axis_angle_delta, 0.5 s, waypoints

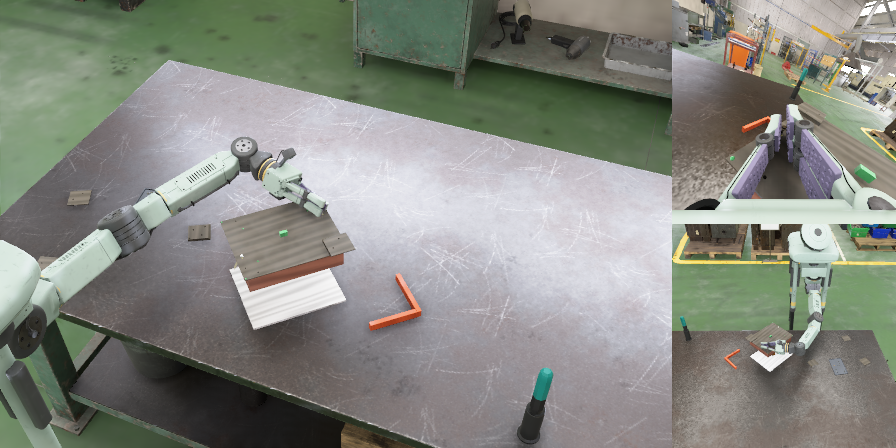R 847 -392 207, -27 -95 -14, -91 20 37, 6. Base. Camera -396 -983 1448, 66 29 -69, 39 -92 -1

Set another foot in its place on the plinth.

position: 0.1 0.0 0.0; gripper: 2.1
base: 0.0 0.0 0.0
